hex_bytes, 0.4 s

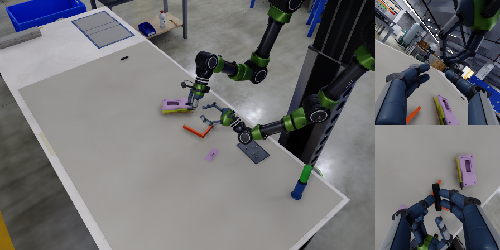R 20 999 1091, -27 94 19, 0 -20 98, 7, tips 0 -13 145, 12 11 146, -12 12 146. L 81 1046 1074, -97 -22 7, 18 -56 81, 30, tips 0 24 146, 12 -23 147, -12 -23 147. Base. Camera 1995, 0 73 69, 100 0 0

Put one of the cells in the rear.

9CE9458A36649E5566FFF800800800800800800800800800800800800800800800C39800800800800800800800800800800800800
